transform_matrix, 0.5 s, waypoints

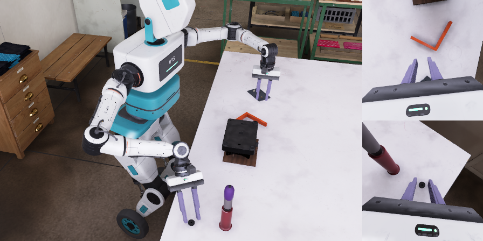R 488 -464 796, 41 -39 -82, -70 -71 -1, 38. L 492 310 878, 0 -1 -100, -96 -27 0, 34. Base. Camera 853 -1211 1883, -38 70 -61, 88 48 0
right matrix: 0.581 -0.703 0.410 0.488 -0.582 -0.711 -0.395 -0.464 0.569 -0.010 -0.822 0.796; gripper: 0.038
left matrix: 0.272 -0.962 -0.002 0.492 -0.962 -0.272 -0.009 0.310 0.009 0.004 -1.000 0.878; gripper: 0.034
base: 0.000 0.000 0.000

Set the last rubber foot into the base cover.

right matrix: 0.576 -0.709 0.408 0.488 -0.586 -0.705 -0.399 -0.465 0.570 -0.009 -0.822 0.782
left matrix: 0.272 -0.962 -0.001 0.492 -0.962 -0.272 -0.009 0.310 0.009 0.003 -1.000 0.878
